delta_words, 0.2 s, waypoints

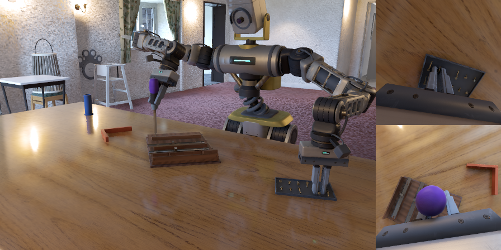R -125 222 1174, -38 86 -33, -67 0 75, 29. L 340 376 763, 0 100 0, -99 0 17, 8. Base. Camera 1151, 0 26 97, 100 0 0

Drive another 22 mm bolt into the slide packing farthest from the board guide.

R down 2 near 2 cw 1 close 29 L down 2 ccw 1 close 6 B500500500
